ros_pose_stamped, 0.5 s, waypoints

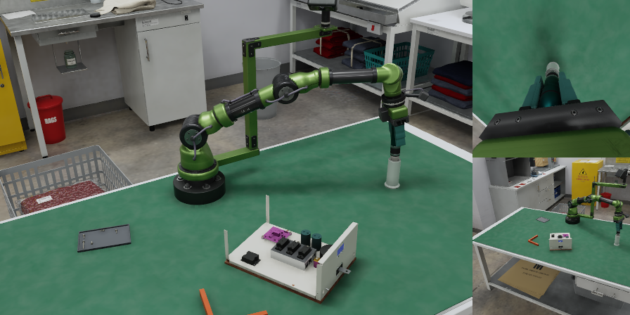R 299 556 166, 7 18 -98, 93 -37 0, 32. Camera 1417 -569 905, -79 40 -46, 47 88 -4
pose: {position: {x: 0.2987, y: 0.5559, z: 0.1665}, orientation: {x: -0.824, y: -0.558, z: -0.081, w: 0.053}}
gripper: {position: 0.0316}

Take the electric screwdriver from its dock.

pose: {position: {x: 0.2925, y: 0.5395, z: 0.2259}, orientation: {x: -0.818, y: -0.554, z: -0.128, w: 0.085}}
gripper: {position: 0.0004}
